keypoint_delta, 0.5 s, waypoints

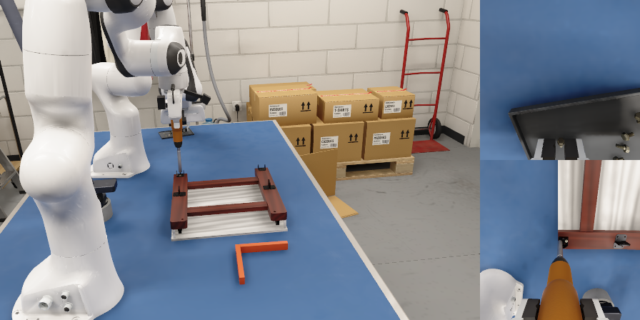R -208 381 1256, -1 100 1, 12 1 -99, 35. L -275 595 1841, 0 100 0, -99 0 -16, 8. Camera 618, -1 38 93, 100 3 0

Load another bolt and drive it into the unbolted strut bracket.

R497504497506500467498500537 L498506500490500498510500502
